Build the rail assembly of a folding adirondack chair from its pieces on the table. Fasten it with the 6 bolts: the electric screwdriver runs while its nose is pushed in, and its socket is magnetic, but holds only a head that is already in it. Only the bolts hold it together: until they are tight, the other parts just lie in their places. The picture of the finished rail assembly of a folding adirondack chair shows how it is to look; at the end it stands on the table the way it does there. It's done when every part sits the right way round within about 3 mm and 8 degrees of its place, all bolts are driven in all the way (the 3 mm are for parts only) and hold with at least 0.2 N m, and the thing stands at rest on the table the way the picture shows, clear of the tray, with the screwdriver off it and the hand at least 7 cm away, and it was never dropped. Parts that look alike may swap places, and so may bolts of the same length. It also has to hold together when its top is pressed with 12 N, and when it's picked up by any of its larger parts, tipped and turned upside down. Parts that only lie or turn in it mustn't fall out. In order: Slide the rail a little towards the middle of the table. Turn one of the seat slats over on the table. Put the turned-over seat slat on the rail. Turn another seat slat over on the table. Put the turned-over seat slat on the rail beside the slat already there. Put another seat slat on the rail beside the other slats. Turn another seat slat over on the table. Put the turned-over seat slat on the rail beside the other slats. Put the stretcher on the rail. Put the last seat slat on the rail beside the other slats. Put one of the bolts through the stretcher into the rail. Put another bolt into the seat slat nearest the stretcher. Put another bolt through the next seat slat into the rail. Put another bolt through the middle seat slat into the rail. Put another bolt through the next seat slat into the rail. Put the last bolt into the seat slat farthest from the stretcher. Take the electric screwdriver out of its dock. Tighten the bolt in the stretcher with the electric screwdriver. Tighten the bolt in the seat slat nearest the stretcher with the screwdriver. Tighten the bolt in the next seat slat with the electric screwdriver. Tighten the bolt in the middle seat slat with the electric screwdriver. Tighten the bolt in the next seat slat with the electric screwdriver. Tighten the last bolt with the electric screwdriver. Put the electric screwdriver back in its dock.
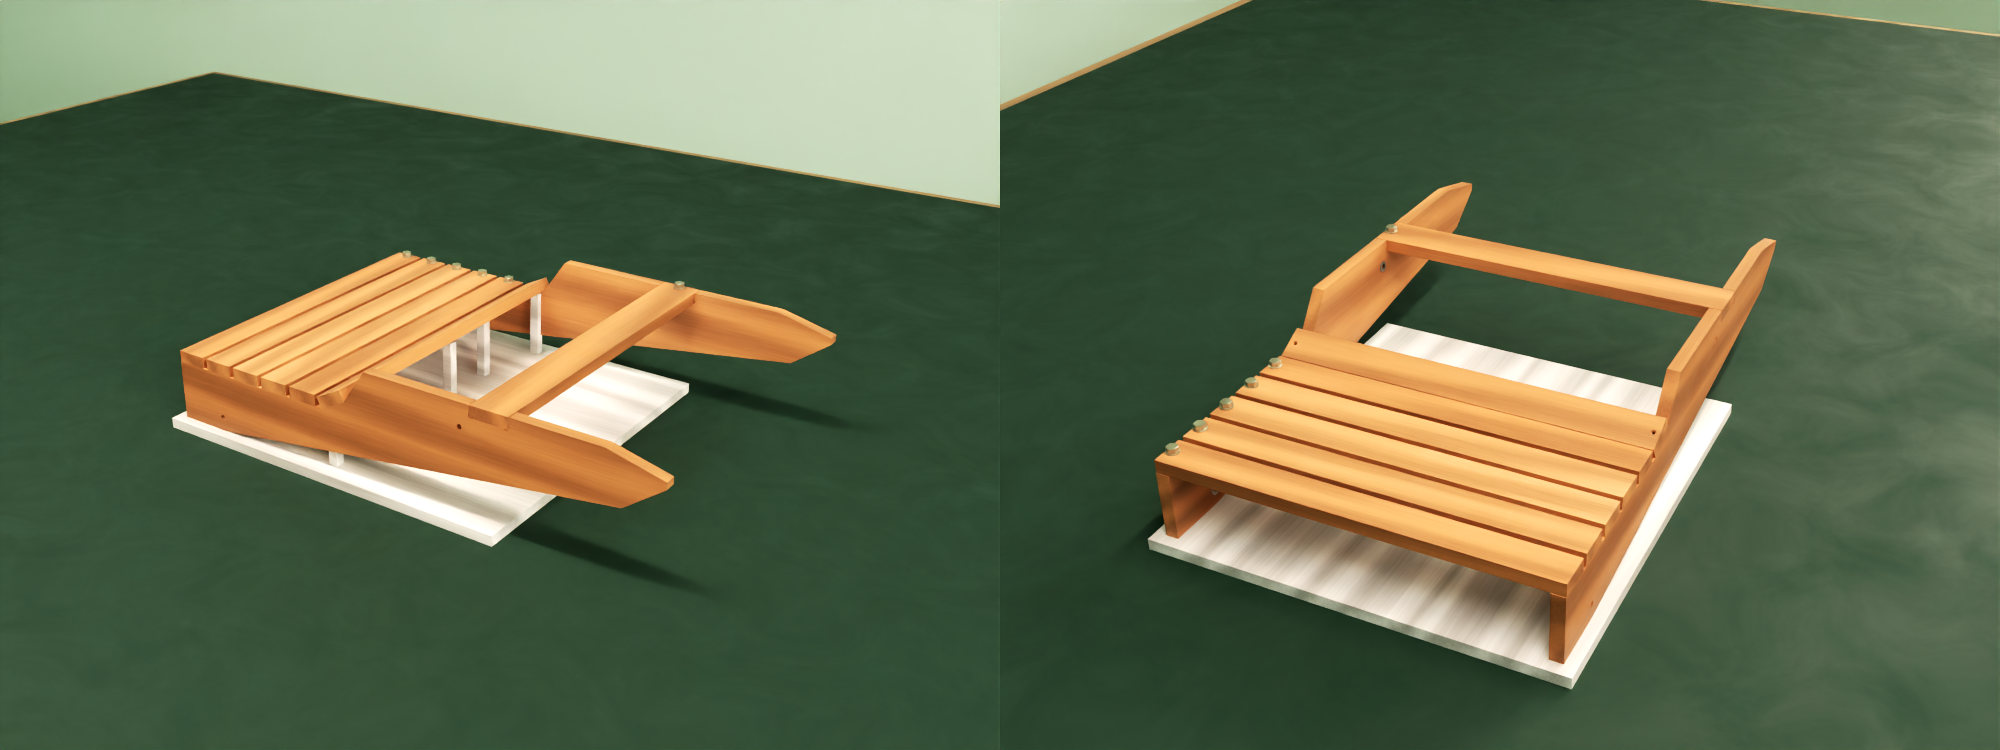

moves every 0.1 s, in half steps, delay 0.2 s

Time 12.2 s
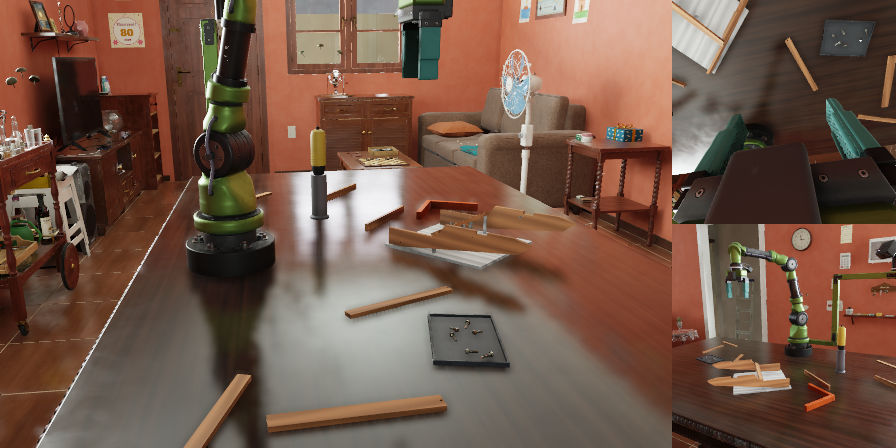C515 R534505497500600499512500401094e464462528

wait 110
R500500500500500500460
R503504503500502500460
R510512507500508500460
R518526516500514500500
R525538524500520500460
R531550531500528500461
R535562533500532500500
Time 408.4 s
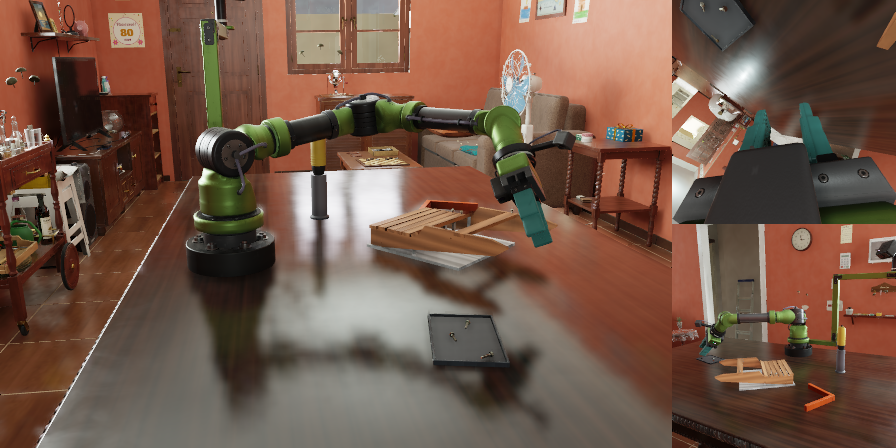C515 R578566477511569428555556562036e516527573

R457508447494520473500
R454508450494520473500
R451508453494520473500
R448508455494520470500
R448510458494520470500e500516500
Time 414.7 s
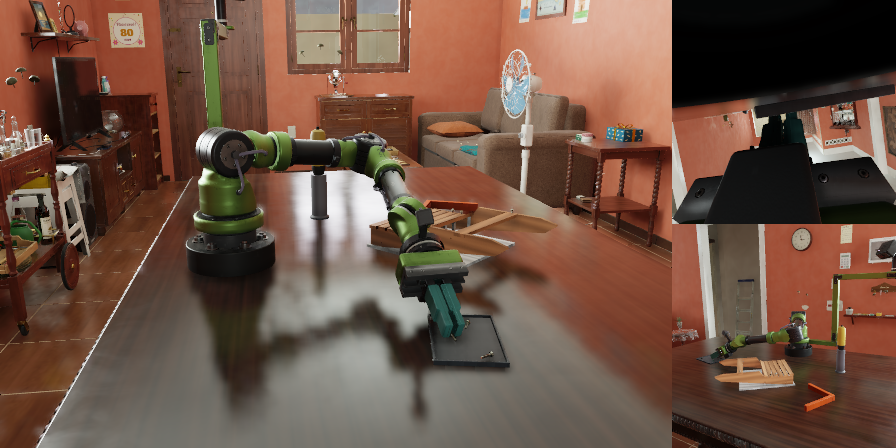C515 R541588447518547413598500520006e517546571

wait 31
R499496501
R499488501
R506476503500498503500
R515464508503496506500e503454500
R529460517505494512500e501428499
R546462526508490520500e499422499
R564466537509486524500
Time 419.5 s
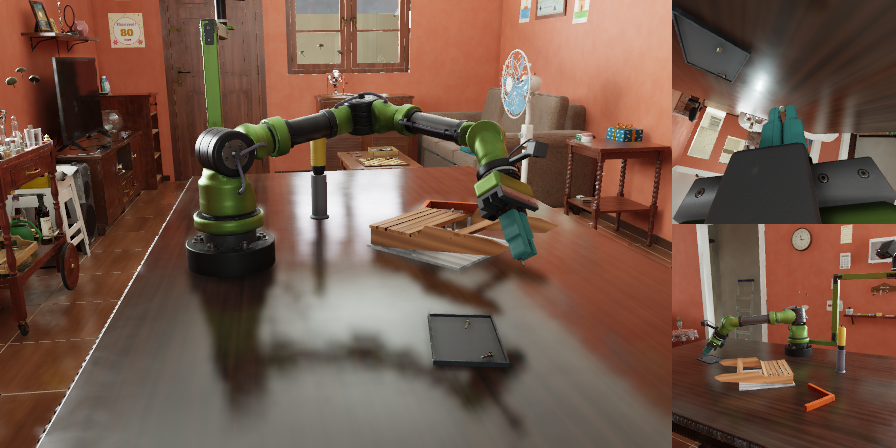C515 R576570479512572432573540556006e514523574

R535492585513476523500
R528490586515476522500
R522490589515476522500
R515492590515474522500
R509494592516474520500
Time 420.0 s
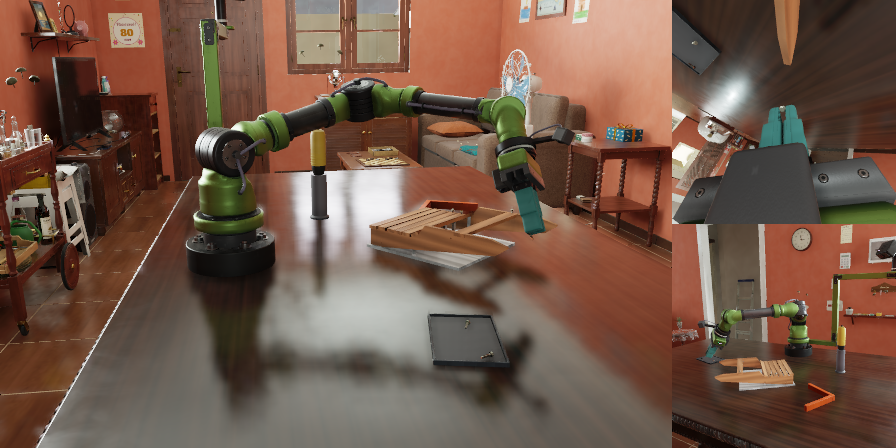C515 R585567502509582444549545574006e513515573

R505494594516472518500
R500492592515472519500
R496494590513474518500
R491494590515472516500
R484496591518472516500
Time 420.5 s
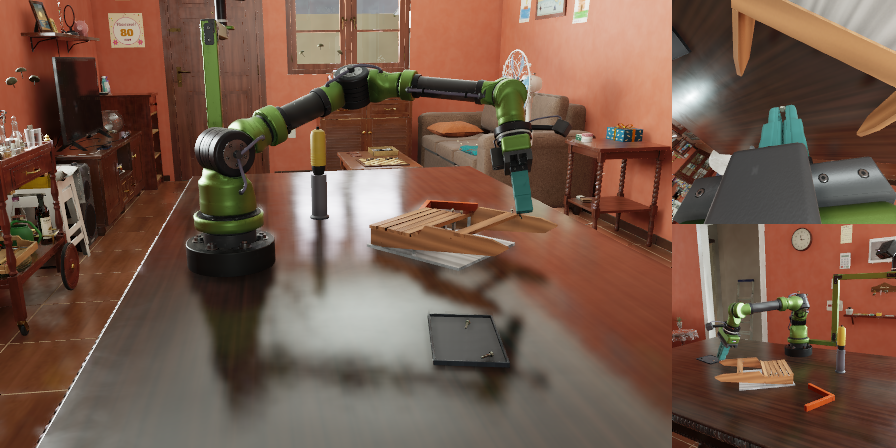C515 R587565527506590458520541589006e509509575

R479498590516472515500
R474498590516472515500
R469498588518470513500
R465500586516470512500
R460504586516470512500
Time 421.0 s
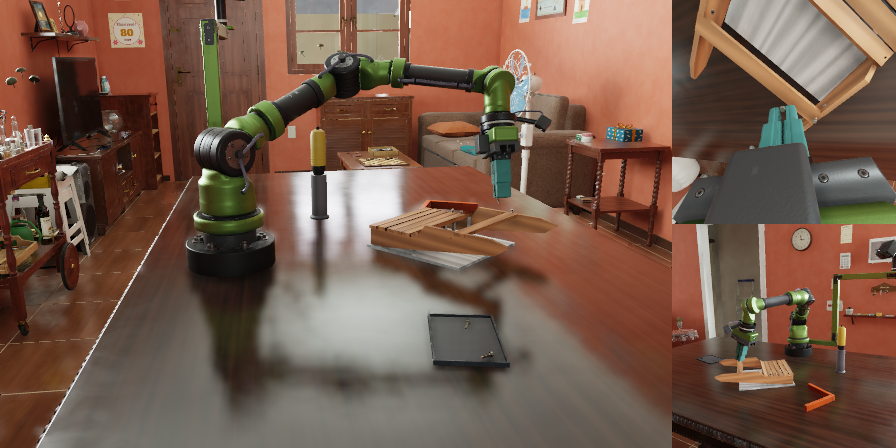C515 R581564552502596473490527596006e503503579

R454504583518470511500
R447502579518470508500e458476522
R446504569515472508500
R451512559515476508500
R461518544513480505500
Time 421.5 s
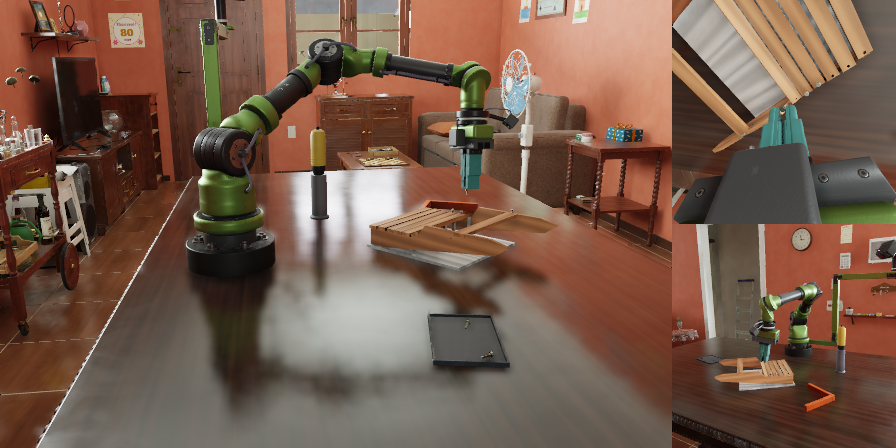C515 R569565574499599489461510591006e492497584

R473524527508486503500
R484524515504494502500
R493520504501498501500
R500512500
hold
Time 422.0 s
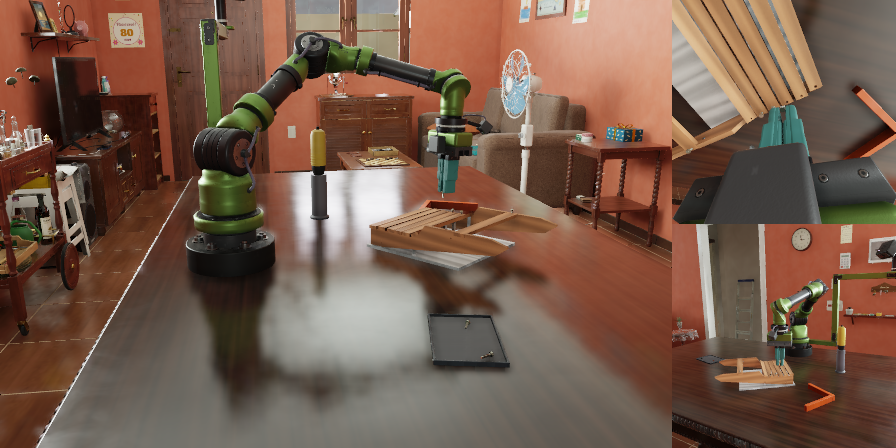C515 R561570583496600496449501586006e488495587

hold
R500500500
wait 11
R501502501
R505508506
R510516507
R510520505501500501500
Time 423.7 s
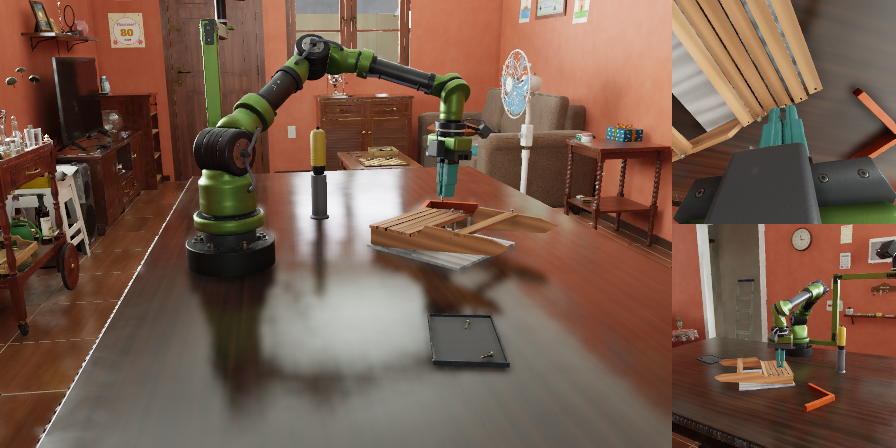C515 R562572583496600496449501586006e489496587

R508520503
R504516502
R501514501
R499510501
R497506500
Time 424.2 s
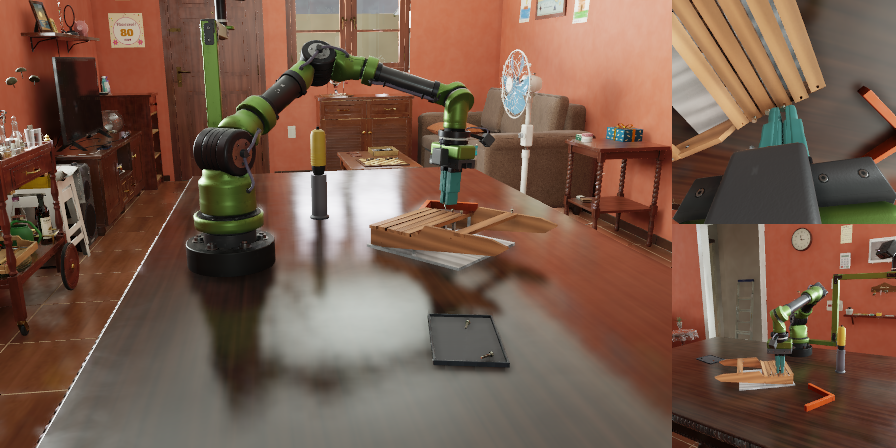C515 R563577584495600497448500586006e491499587

R496502498499500501500
R497502500494500508500
R500502503489500518500
R501504501488500522500
R503504500492500515500
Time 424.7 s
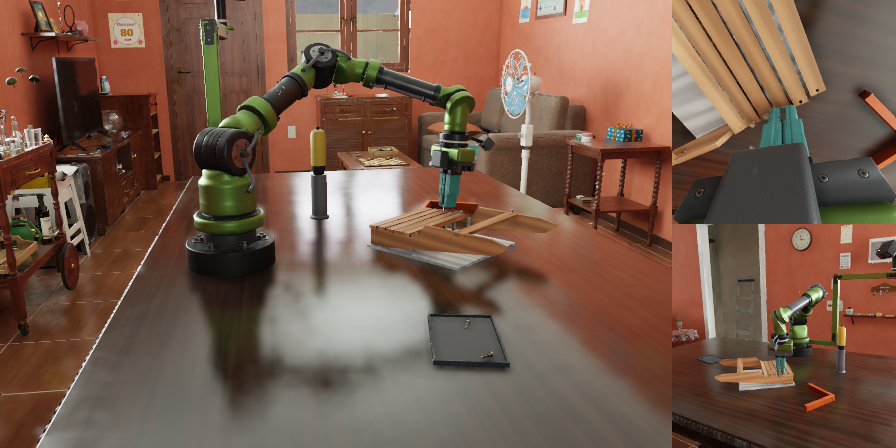C515 R563578584488599492449500586006e494502587

R501504499495500507500
hold
R500500500
hold
hold
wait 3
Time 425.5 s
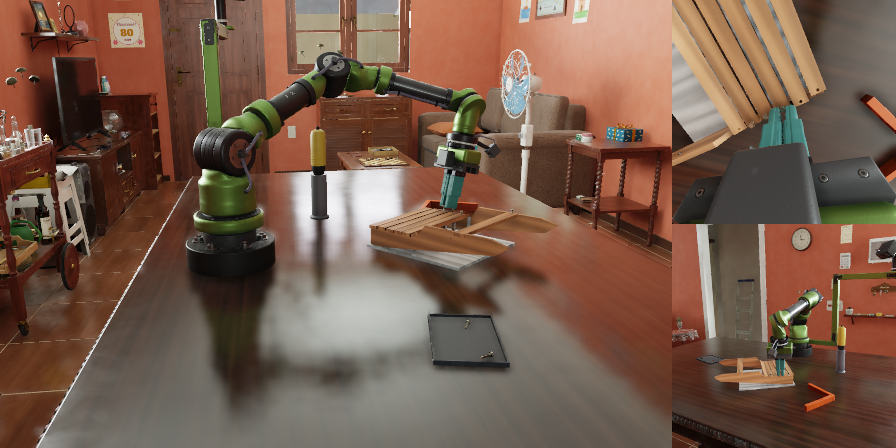C515 R563578584481598488449500586006e498505585

R501502501
R501504501
R501506501
R501506501
R501504501
R500502500
R499502499
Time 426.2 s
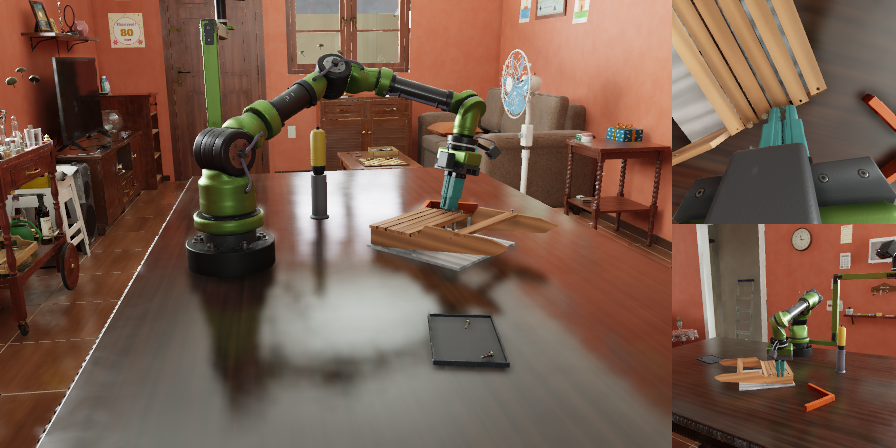C515 R564579584481597488449501586006e499506585

hold
R496502498
hold
hold
hold
R500502500501500501515
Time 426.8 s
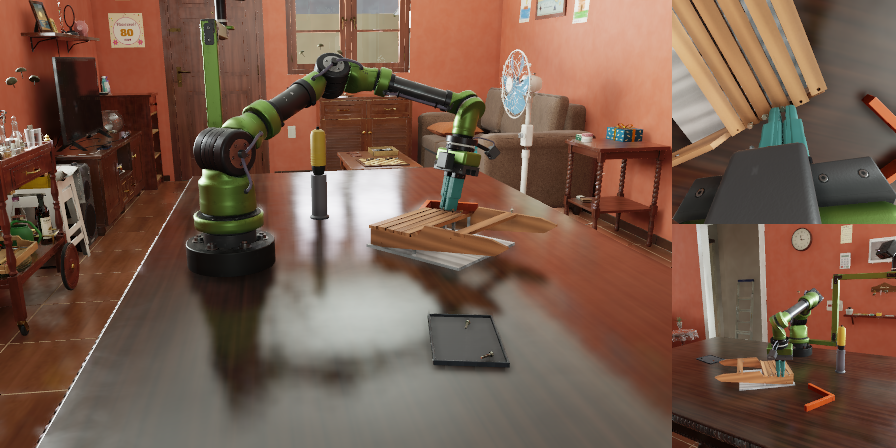C515 R563579584482598488449501586006e498505585

R500502500500500503504
hold
R500498500500500500500
R500494500
R500484500
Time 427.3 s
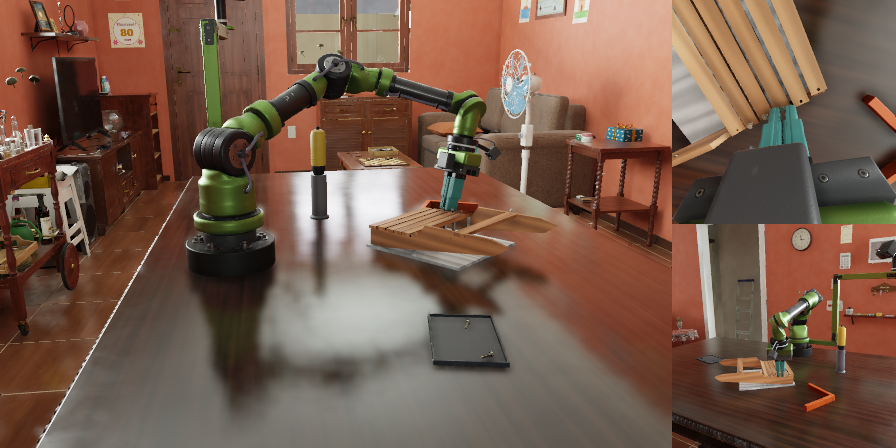C515 R563580584481597488449500586011e499506585

R500474500
R500472500
R501478499
R501488499
hold
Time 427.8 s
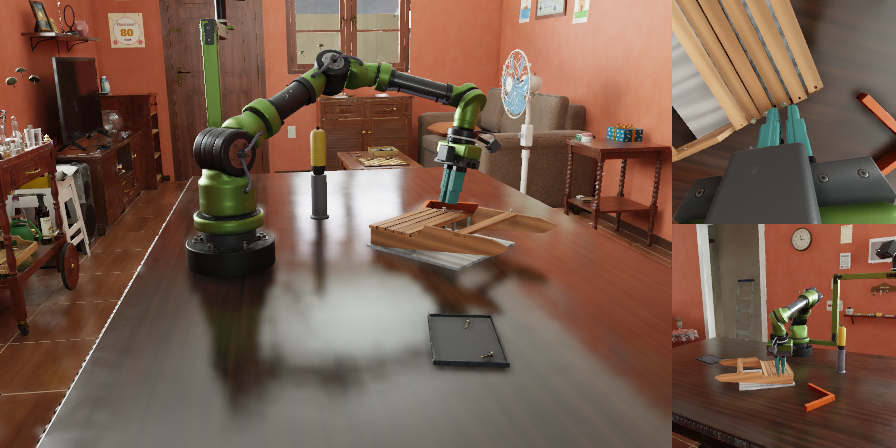C515 R563574584481598489449500586010e498503584

hold
hold
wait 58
R500498500
R500490500
R501482499500502500526
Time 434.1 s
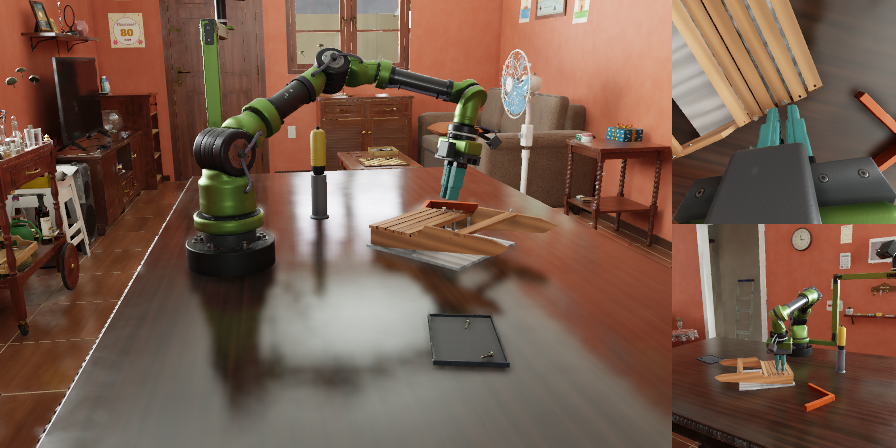C515 R563573584481597489449500586010e498503583

R510472491499506499500
R521464481497512497500
R532466467497520497500
R543476455496526496500
R548486445495532494500
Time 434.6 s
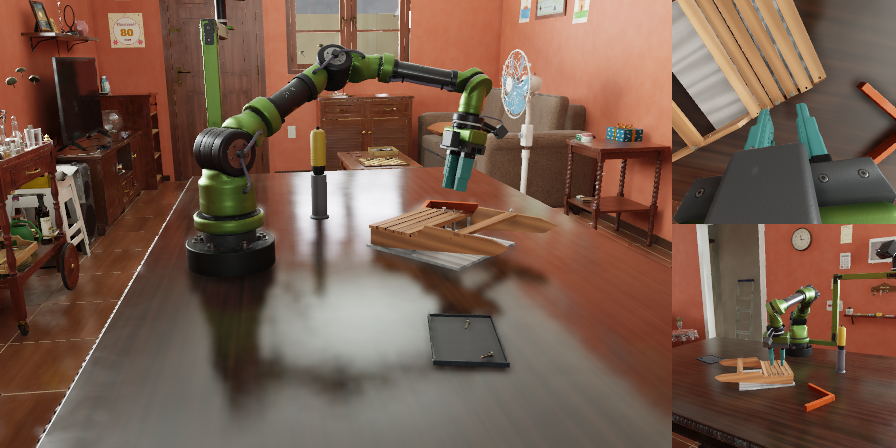C515 R568566580482598489457502590036e501501579

R548490440496534493500
R544494435497534494500
R541496432497536494500
R538498432495536494500
R535500432495534494500
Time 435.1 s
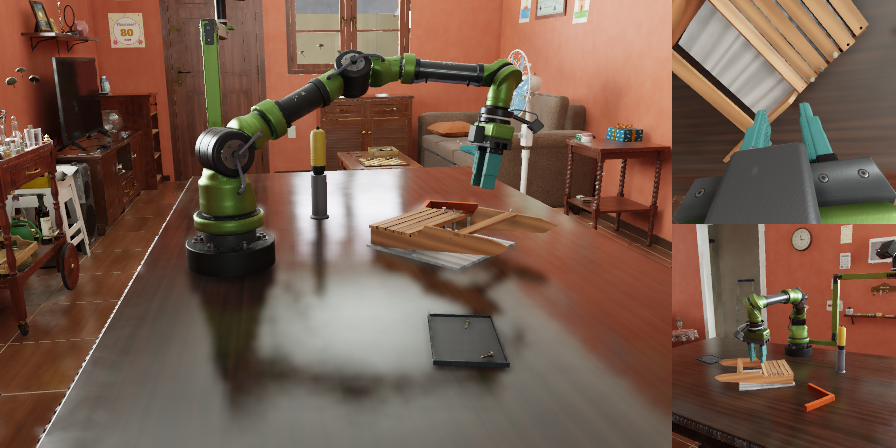C515 R580563564484598491487507599036e511505568

R530500429496534493500
R524500426496536493500
R523502427497536494500
R521504426497536494500
R517502424497536494500
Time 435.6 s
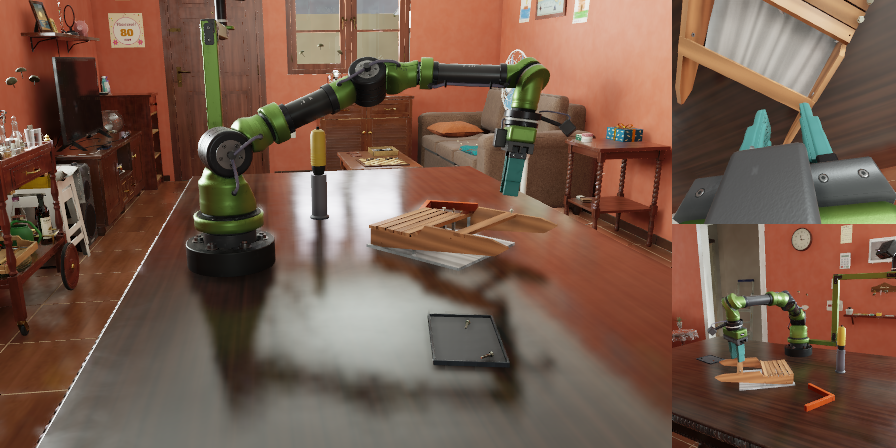C515 R588563544486599492521511597036e518509556

R513502423497536494500
R510504423496534496500
R507504422496536496500
R500504421497536494500
R495504421497536494500
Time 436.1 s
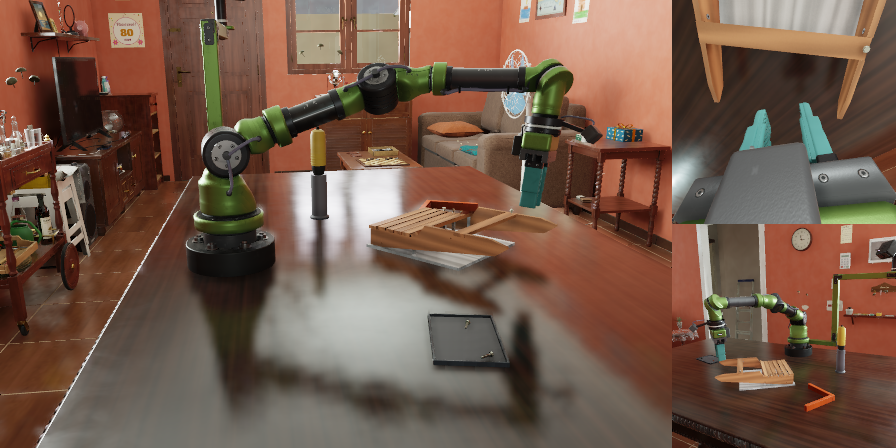C515 R591564523488599493553512584036e522511544

R490504422497536494500
R488506422499536496500
R482506424499534496500
R478506425499536496500
R473506427499536496500
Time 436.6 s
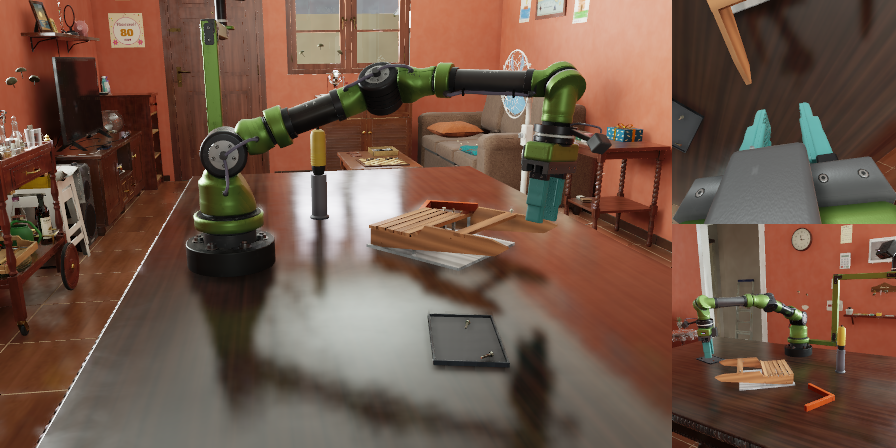C515 R588566502491599495578510561036e522510536

R469510428499536496500
R465510432499536496500
R462510435499536496500
R459510435497536497500
R456510435499536499500
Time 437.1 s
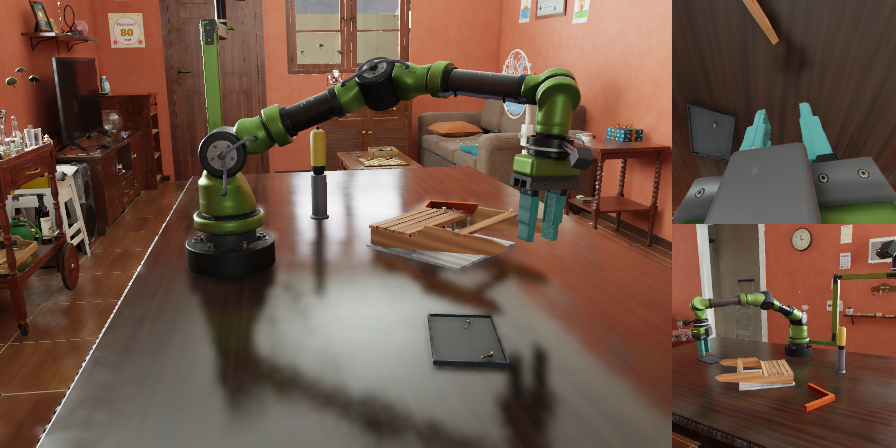C515 R579568483494600497595507531036e521507532

R452512439500536497500
R447514443499534496500
R446516447500534497500
R444516448500536497500e500502489
R443518452500536497500
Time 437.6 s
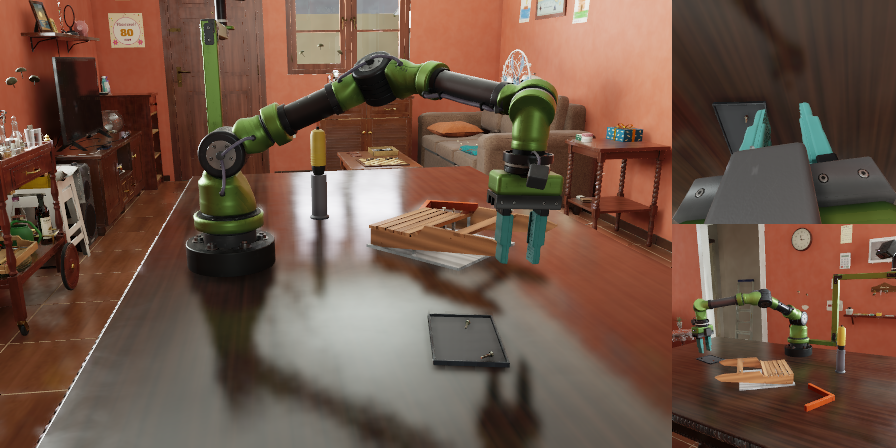C515 R565572467496600498600504498036e520505528

R442520458500534497500
R444524462500532497500
R447528470501528499500
R461532479501520499500
R478534488500512500500
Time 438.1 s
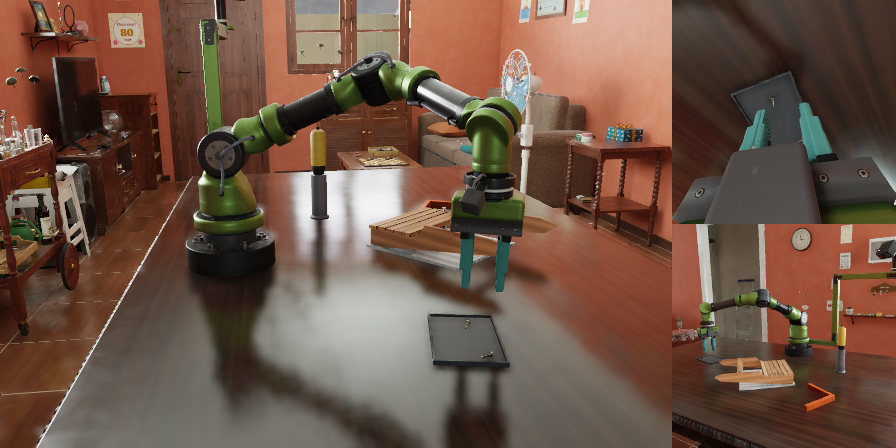C515 R550578456499600500594501467036e519506525

R489528494
R494518497500502500500
R499508499
hold
hold
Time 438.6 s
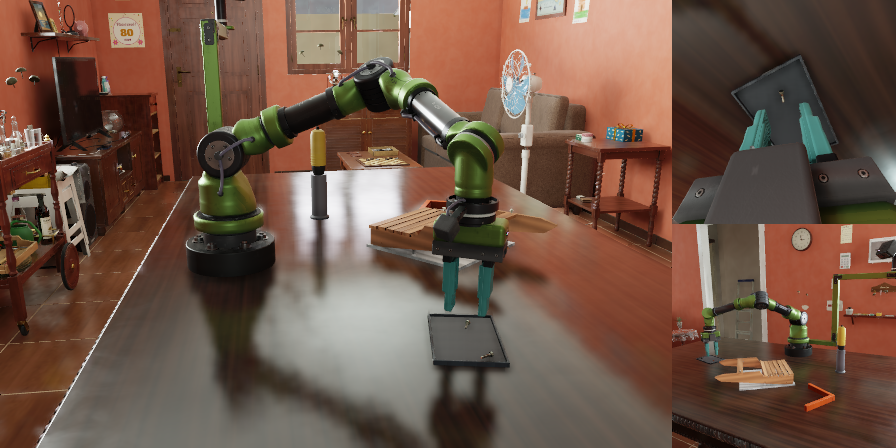C515 R547584454499600500592501461036e520508524

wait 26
R500502500500500500477
R501508501
R500514503
R500518503
R500522503
R500520503
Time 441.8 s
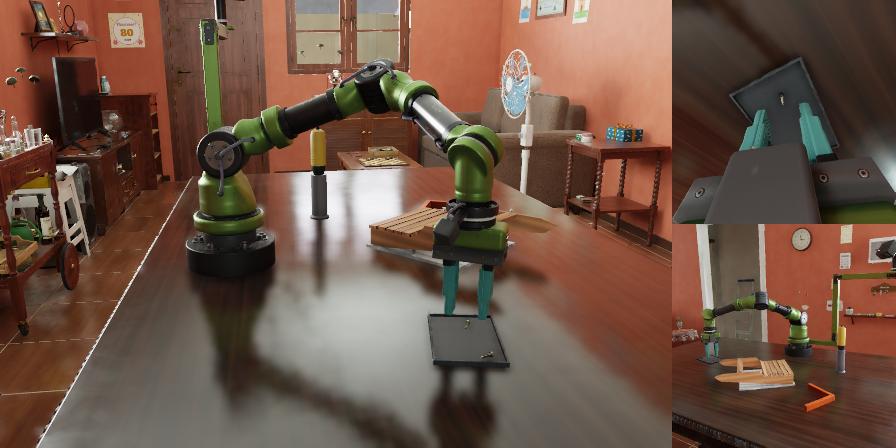C515 R547586454499600500592501462025e521509524

R501518501
R501514501
R500512500
R499508499
hold
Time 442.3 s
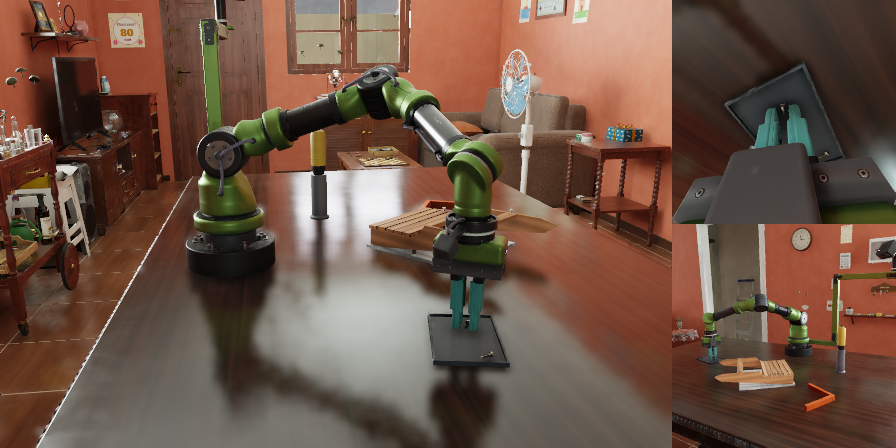C515 R547591455499600500592501462013e522511524

hold
R499502499500500500487
hold
hold
hold
hold
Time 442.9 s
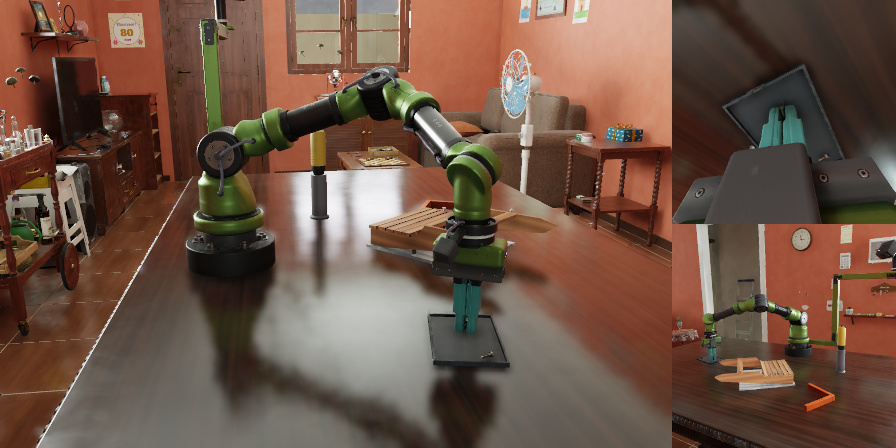C515 R547591454500600500592501462002e522512524

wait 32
R499498499
R499494499
R500488500500494500500
R503484500500486500500
R501488499500478500500
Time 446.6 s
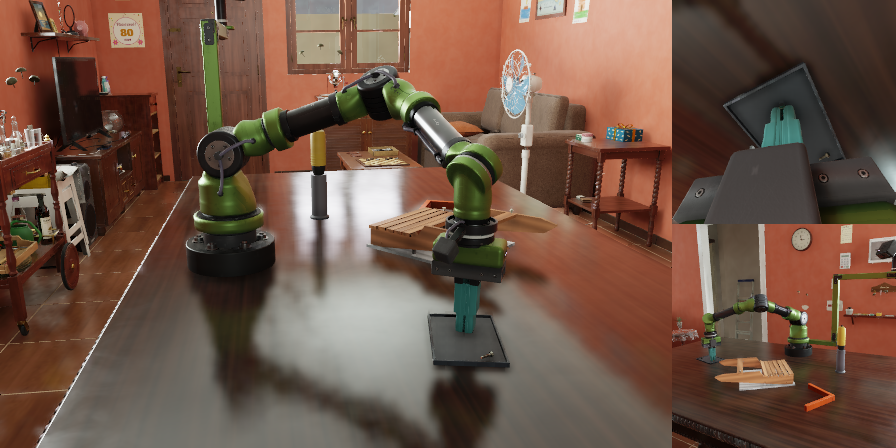C515 R547590454499600500593501462002e521511524

R499492499500474500500
R499496499500470500500
R501498499500466500500
R501500499500466500500
R500500497500466500500
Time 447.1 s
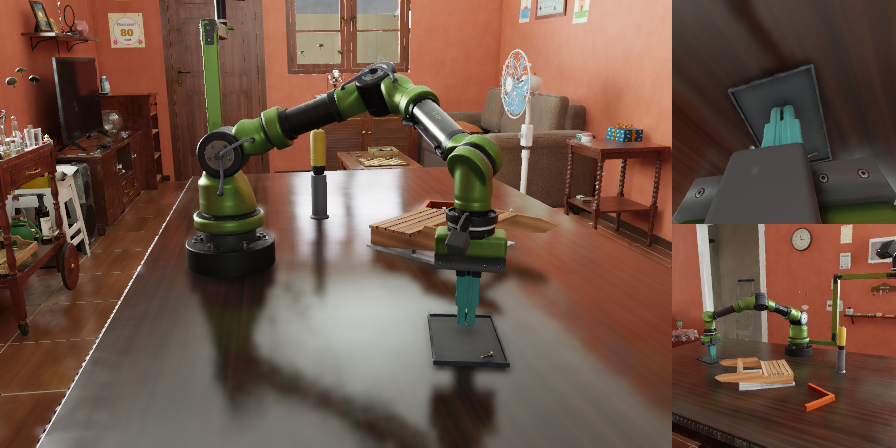C515 R547588454499600500599501485002e521510524

R500500497499466499500e501506501
R499500499499468499500
R499506499500476500500
R499508499500482500500
R500512500500488500500
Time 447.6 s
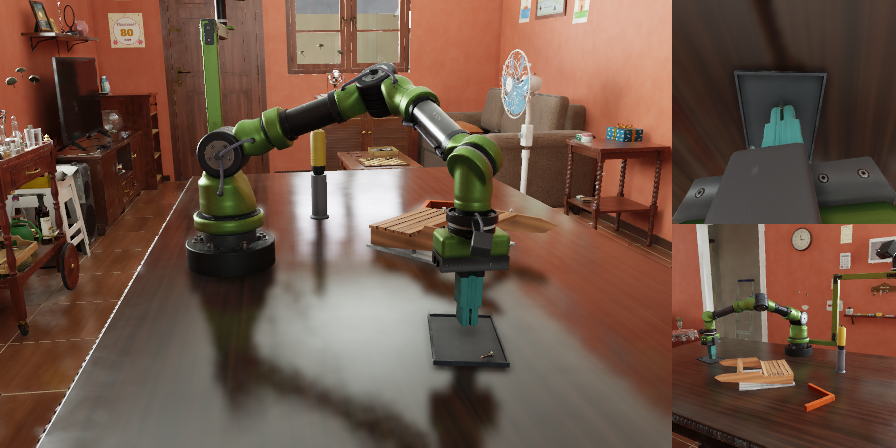C515 R547588453500600500599501516002e521510524

R500512500
R500510500
R501508501
hold
hold
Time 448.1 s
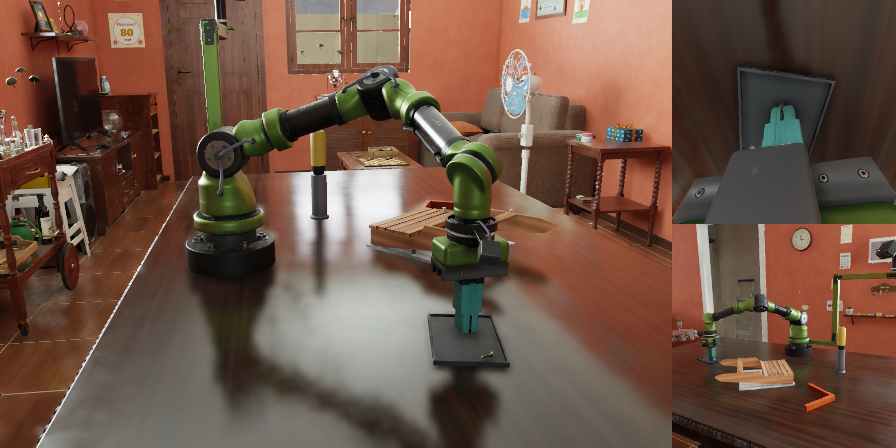C515 R547591453499600500597501523002e522512523

R501502499
R501502499500500500515
R500502500500500500511
hold
hold
hold
